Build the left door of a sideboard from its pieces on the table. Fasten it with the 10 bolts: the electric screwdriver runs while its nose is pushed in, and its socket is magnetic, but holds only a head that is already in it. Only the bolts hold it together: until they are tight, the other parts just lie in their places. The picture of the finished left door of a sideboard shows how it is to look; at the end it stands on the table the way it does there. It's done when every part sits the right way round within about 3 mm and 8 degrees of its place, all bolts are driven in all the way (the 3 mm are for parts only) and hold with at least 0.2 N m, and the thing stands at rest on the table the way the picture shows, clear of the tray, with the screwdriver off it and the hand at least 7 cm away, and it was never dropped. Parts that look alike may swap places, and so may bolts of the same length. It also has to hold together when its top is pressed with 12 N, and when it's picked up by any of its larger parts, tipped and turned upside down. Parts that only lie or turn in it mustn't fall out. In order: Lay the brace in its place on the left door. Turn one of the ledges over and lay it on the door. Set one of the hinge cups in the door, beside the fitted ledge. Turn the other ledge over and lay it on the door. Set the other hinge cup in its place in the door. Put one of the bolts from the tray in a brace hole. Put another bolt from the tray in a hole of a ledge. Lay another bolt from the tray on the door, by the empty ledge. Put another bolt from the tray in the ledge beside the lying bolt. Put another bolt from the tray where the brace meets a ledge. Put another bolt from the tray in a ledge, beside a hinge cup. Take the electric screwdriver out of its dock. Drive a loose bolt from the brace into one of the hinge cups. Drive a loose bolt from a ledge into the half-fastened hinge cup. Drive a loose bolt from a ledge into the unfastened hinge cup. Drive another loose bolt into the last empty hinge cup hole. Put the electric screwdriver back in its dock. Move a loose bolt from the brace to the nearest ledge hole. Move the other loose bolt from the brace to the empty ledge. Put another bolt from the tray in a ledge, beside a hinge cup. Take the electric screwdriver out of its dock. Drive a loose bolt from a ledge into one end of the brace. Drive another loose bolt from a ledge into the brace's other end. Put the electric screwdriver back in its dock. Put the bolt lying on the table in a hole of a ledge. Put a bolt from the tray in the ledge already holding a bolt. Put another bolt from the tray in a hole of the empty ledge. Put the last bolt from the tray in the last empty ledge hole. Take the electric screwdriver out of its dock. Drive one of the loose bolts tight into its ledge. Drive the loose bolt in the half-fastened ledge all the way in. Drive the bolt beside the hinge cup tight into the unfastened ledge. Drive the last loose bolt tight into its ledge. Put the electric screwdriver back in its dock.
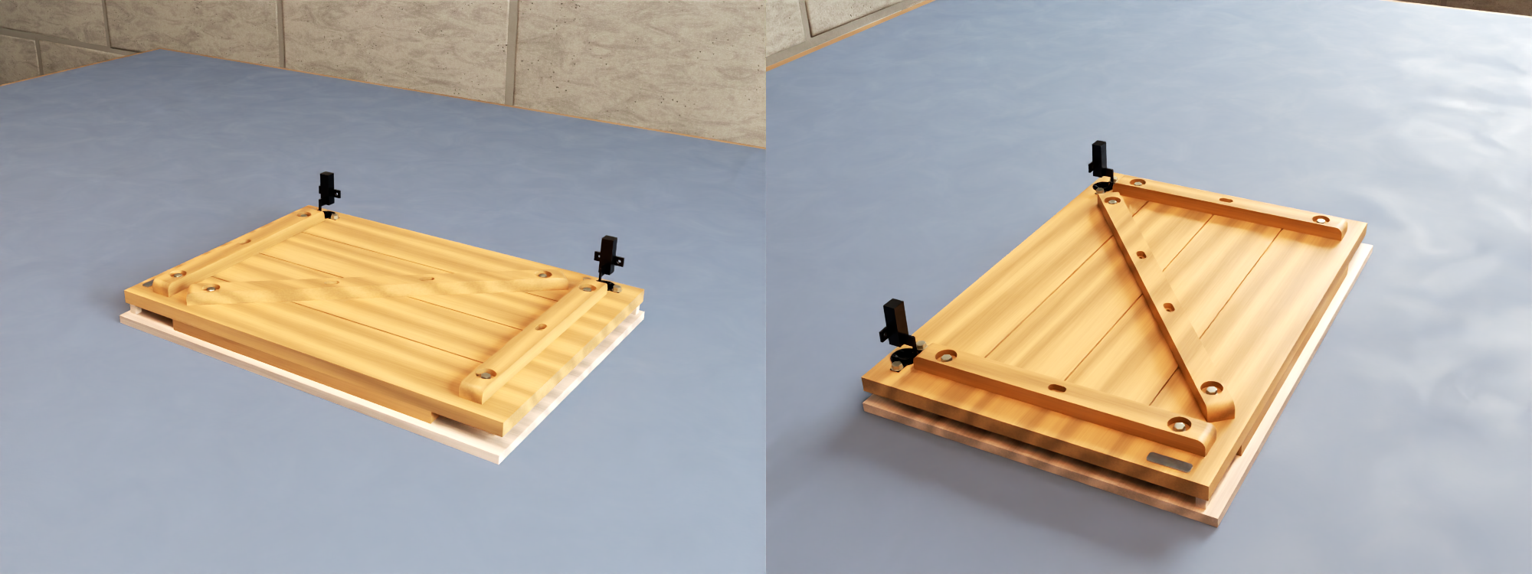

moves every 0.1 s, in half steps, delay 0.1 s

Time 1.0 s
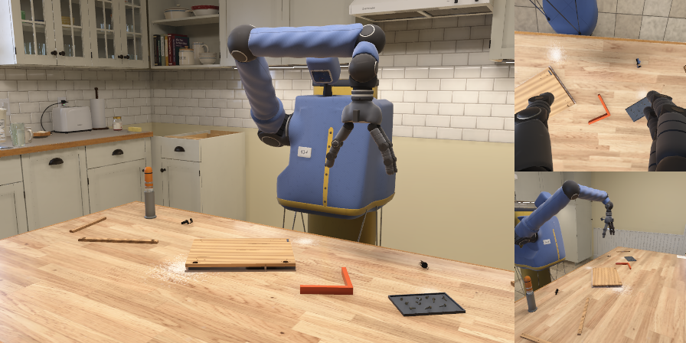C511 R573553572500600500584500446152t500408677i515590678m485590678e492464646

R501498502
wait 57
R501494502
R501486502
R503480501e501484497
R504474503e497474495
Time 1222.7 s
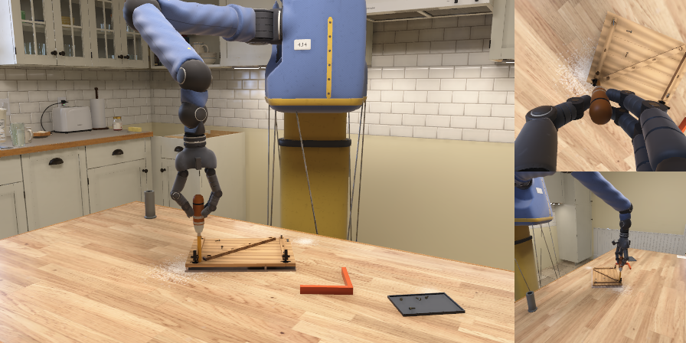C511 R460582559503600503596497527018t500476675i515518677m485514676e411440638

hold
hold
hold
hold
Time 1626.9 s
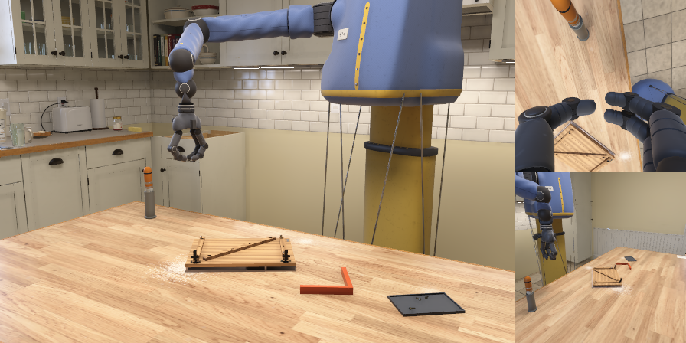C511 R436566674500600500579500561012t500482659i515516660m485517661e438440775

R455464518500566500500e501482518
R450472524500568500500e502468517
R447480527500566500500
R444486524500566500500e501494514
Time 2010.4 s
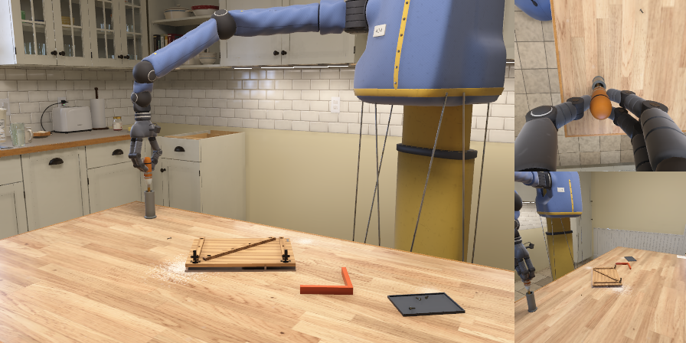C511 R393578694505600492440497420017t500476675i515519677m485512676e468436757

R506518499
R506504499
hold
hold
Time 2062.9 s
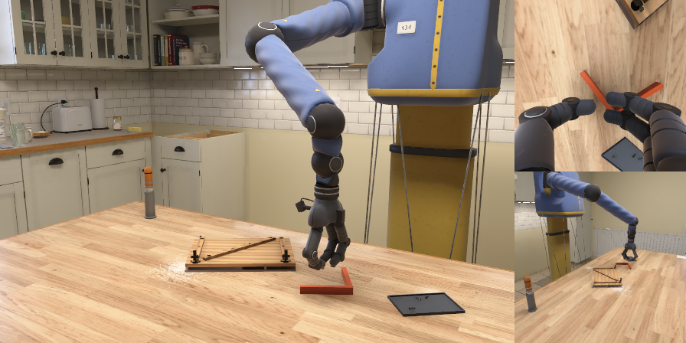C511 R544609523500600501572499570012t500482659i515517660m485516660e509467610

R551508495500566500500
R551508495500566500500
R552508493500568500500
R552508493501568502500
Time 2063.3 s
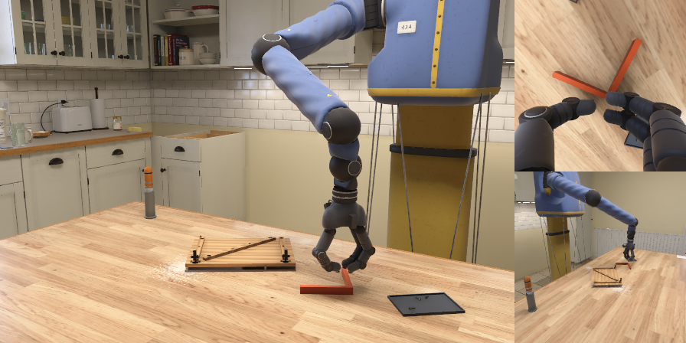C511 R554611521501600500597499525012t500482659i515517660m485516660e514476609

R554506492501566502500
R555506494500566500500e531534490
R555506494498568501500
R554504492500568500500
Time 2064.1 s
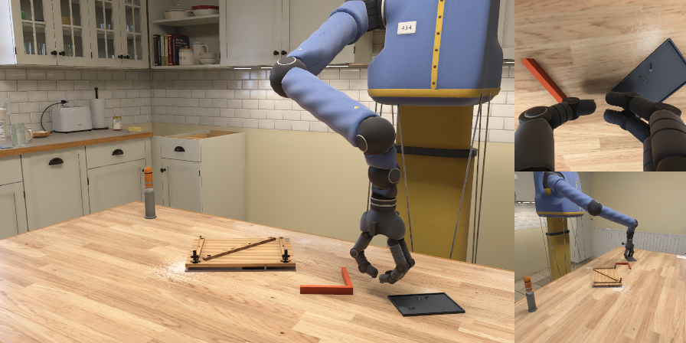C511 R577615518501600501570500428012t500482659i515517660m485516660e528493606

R550506494498566501500e540528492
R551504491500568500500
R549504492500566500500
R551506491500562500500e543524488
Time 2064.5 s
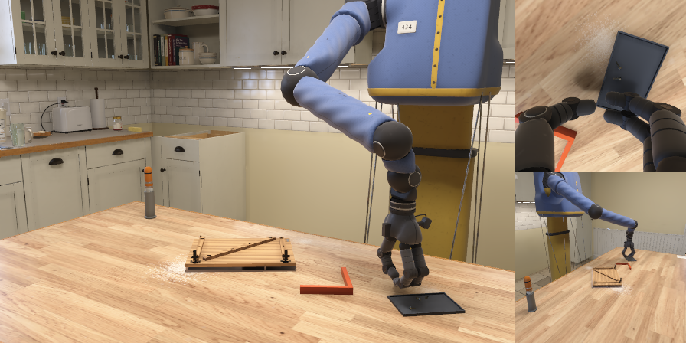C511 R588617516501600500525500403012t500482659i515517660m485516660e536500605

R543504493499552503500e532504480
R534502497499540503500e523494482
R520500499500524500500
hold
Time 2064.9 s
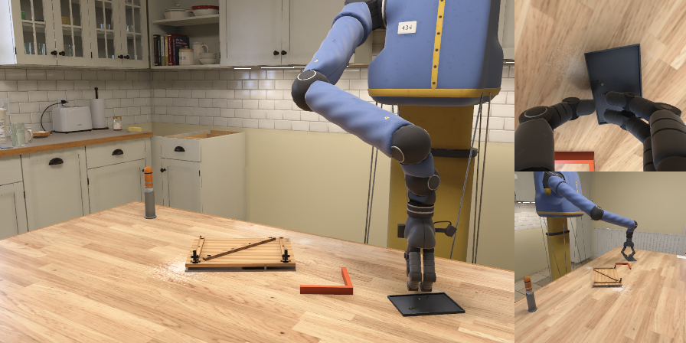C511 R597618515500600500485500401012t500482659i515517660m485516660e543502602

R503498501500502500500
hold
hold
hold
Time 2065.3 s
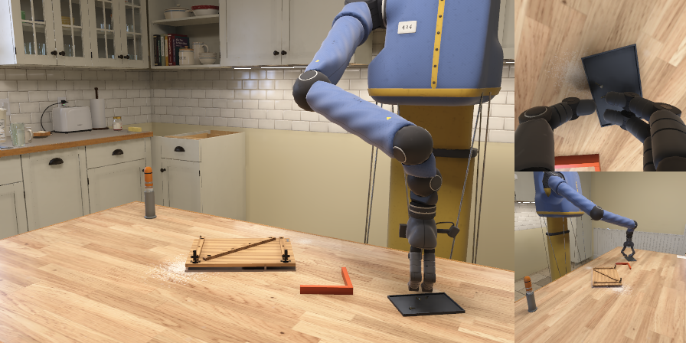C511 R598618515500600500480500402012t500482659i515517660m485516660e543502602

R503498501
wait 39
R507500501
R519508498500502500500
R528514493500504500500
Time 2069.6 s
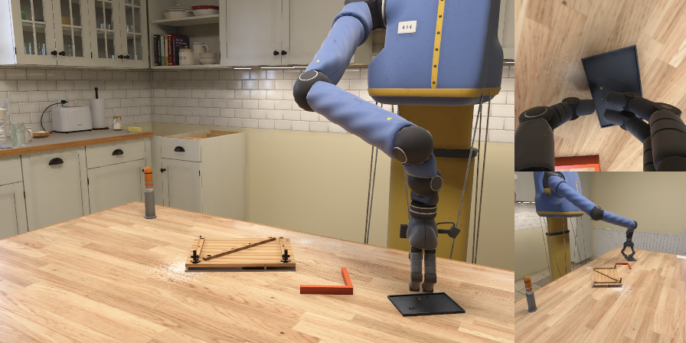C511 R598619515500600500481500402012t500482659i515517660m485516660e544502602

R534518492498504501500
R530518494498504501500
R521514497
R509510500
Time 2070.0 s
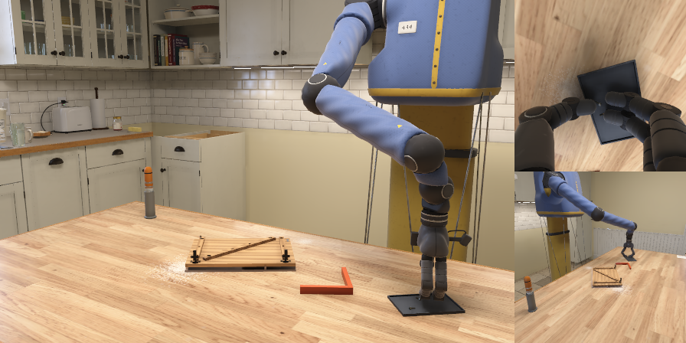C511 R605623513500600500477500403012t500482659i515517660m485516660e550505600

hold
hold
hold
hold
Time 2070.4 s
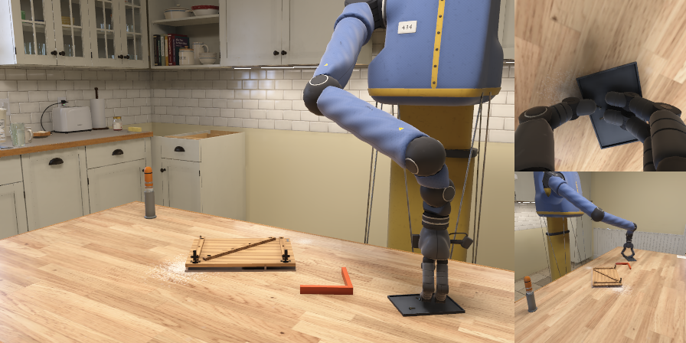C511 R605624513500600500477500403012t500482659i515517660m485516660e551505600

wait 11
R500498500
R497500499
hold
R501502502
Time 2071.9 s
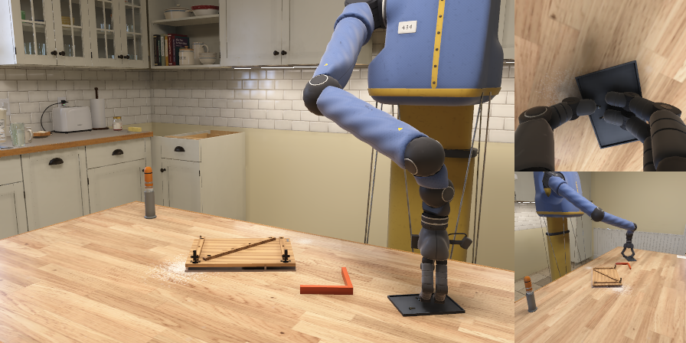C511 R605625513500600500477500403012t500482659i515517660m485516660e551505600

hold
R503500501
hold
R503500501
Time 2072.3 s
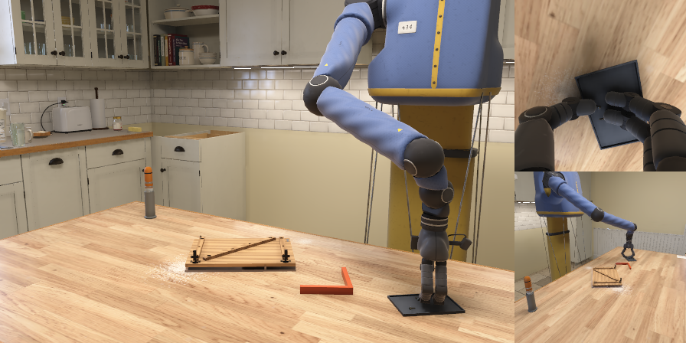C511 R605625513500600500477500403012t500482658i515517660m485516660e551506601

R503502501
R503498501
hold
Rt500499501
hold
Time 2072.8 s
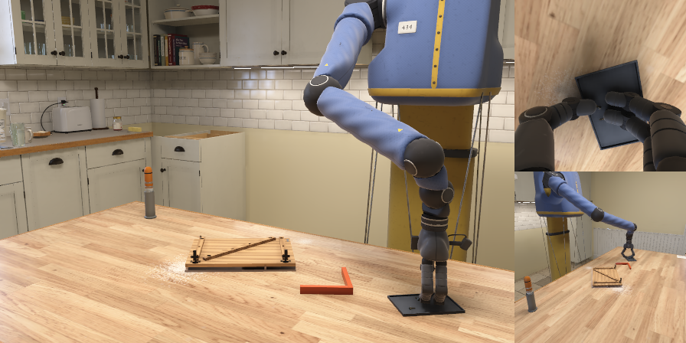C511 R605625513500600500477500403012t500482658i515517660m485516660e551506601

hold
hold
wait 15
R504496500
hold
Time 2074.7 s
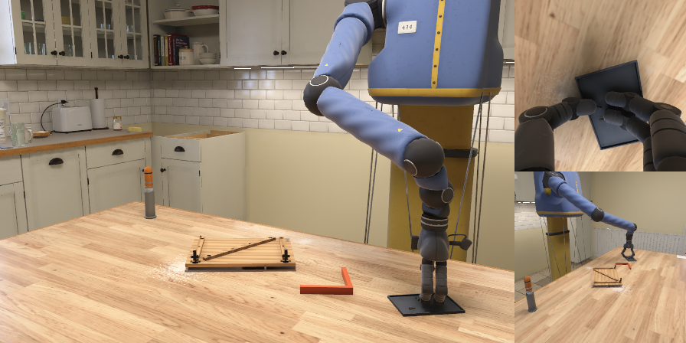C511 R605625513500600500477500403012t500482659i515517660m485516660e551506601

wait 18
R501498502
hold
hold
hold
hold
hold
hold
hold
hold
hold
hold
hold
hold
hold
Rt500505500i500495500m500495500
hold
Rt500505500i500495500m500495500
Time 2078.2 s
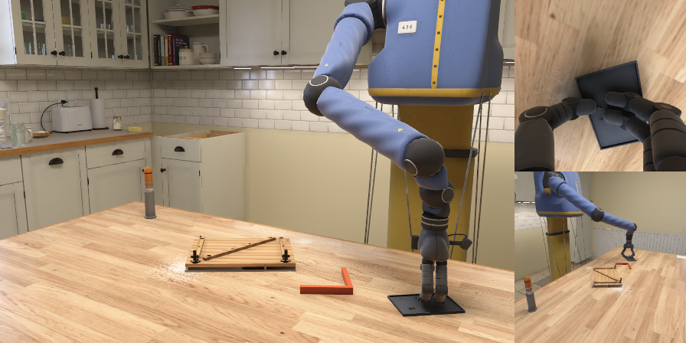C511 R605625513500600500477500403011t500483659i515516660m485516660e551506601

R503498501t500504500i500494500m500495500
Rt500504500i500494500m500495500
Rt500504500m500499500
Rt500499500i500499499m500499499
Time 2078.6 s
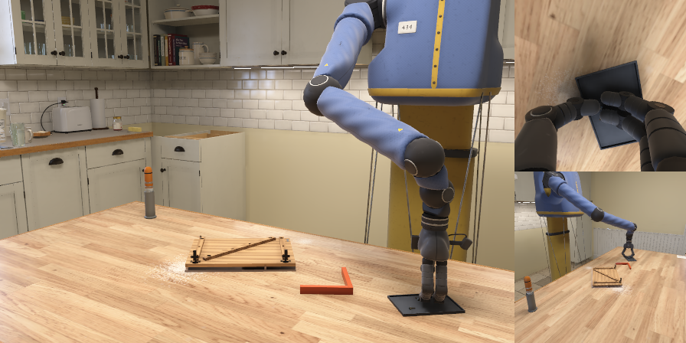C511 R605625513500600500477500403000t500489659i515509661m485510661e551506601

Rt500500499i500499499m500498499
Rt500502498i500497498m500495498
hold
hold
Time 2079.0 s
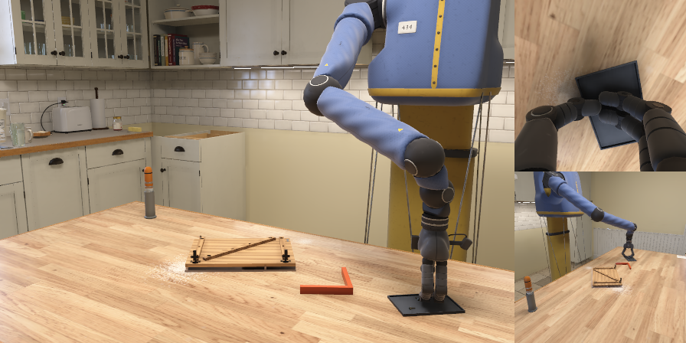C511 R605625513500600500477500403000t500490658i515507660m485509660e551506601

hold
hold
R503496501t500502499m500497498
R503490501i500501500
R504484500t500501500m500497499
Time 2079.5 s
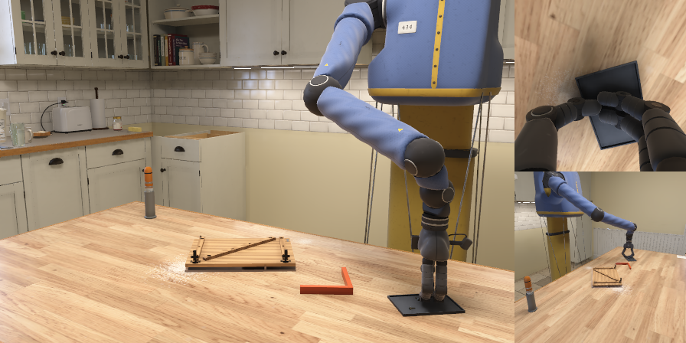C511 R605625513500600500477500403000t500490658i515505659m485508660e551506601

R502482499m500498499
R500484500
hold
R503496501
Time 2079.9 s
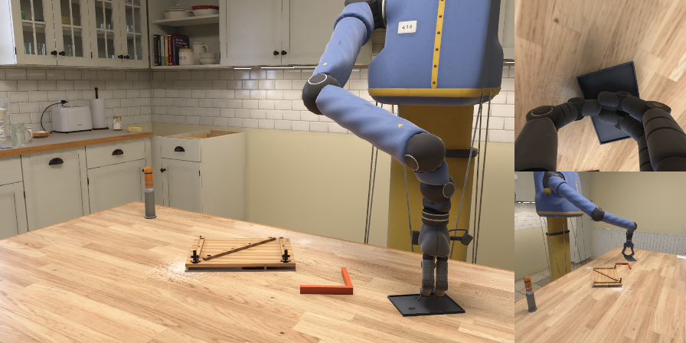C511 R605622512500600500477500403000t500490658i515506659m485508660e550505600

hold
hold
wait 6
R499490503
R492480506
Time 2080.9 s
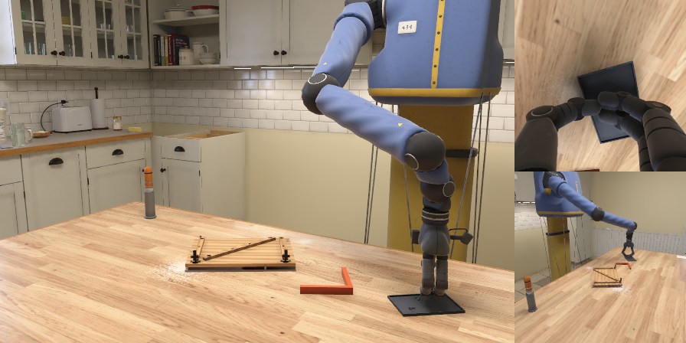C511 R605622512500600500477500403000t500490658i515506659m485508660e550504600

R481478511500494500500
R469484515500482500500
R459490516500466500500
R447492515501448502500
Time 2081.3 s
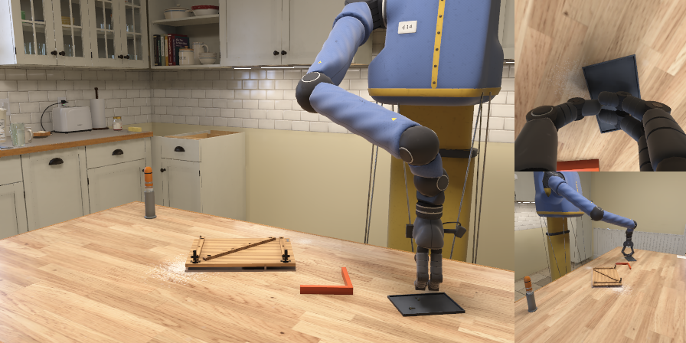C511 R601618515500600499484500401000t500490658i515506659m485508660e544503602

R440490518501438502500
R430486525502434499500e441464515
R424486530502434499500
R425488534500434500500
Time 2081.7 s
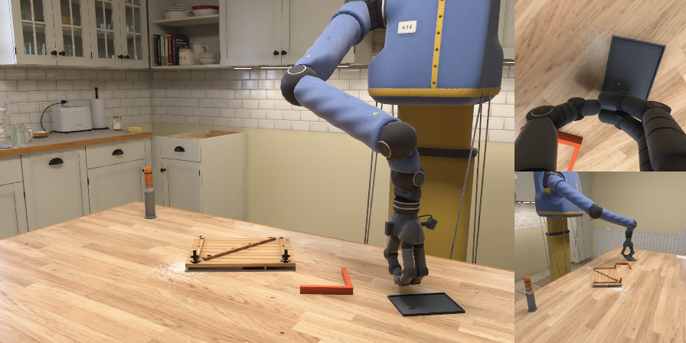C511 R587616519500600500528500404000t500490658i515506659m485508660e532497606

R424492535500434500500
R418494533500432500500e442462526
R416494529500432500500
R418492528502432499500
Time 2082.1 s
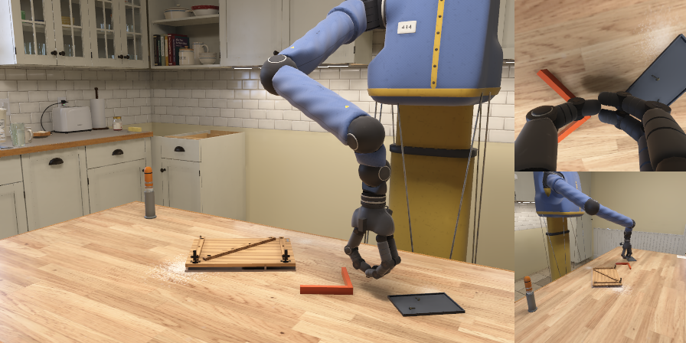C511 R569615526500600499572500430000t500490658i515506659m485508660e517489612

R417492531502432499500
R419494535500432500500
R419496535500434500500e455460526
R424496530500434500500
